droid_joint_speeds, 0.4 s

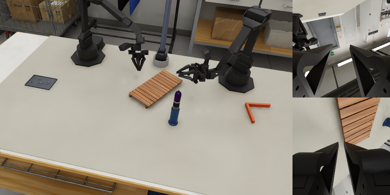R joints 79 6 114 -35 51 -37, 223 -96 98, 49 15 -86, 56 70 44, 11. L joints 35 0 141 138 59 10, 333 134 196, 34 -94 1, 91 33 26, 36. Camera 1261 138 887, -72 -12 -69, -21 98 4

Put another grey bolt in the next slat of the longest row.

[-0.10, -0.16, 0.17, 0.02, 0.12, 0.58, 0.83, 0.00, 0.00, 0.00, 0.00, 0.00, 0.00, 0.46]
